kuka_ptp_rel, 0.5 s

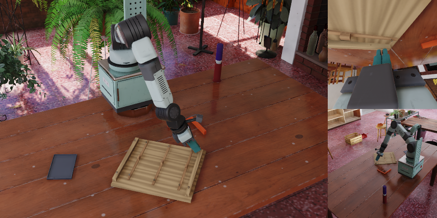R joints 19 60 20 108 64 17 38, 486 60 56, 18 51 -84, -94 34 0, 6. Camera 1553 -698 1068, -73 42 -54, 48 88 2

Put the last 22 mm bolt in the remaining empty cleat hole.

PTP_REL {A1 1.33, A2 0.61, A3 2.28, A4 0.71, A5 2.00, A6 -2.79, A7 -1.48}
GRIP(0.0)
